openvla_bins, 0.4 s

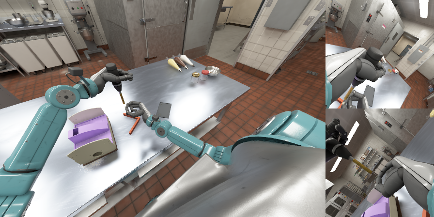R -192 -1 545, -98 -5 -18, -8 -74 66, 0, tips 19 40 106, 19 53 107, 7 45 64. L -135 -131 441, 92 -6 38, 31 72 -62, 0, tips 15 -43 122, 21 -47 124, 5 -41 122. Base. Head -36 47. Camera 613, 0 -68 -73

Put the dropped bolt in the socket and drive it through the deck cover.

128 128 128 128 128 128 0 128 128 128 128 128 128 128 128 128 129 134 133 128 122 121 0 128 128 128 128 128 128 128 128 128 128 128 128 128 128
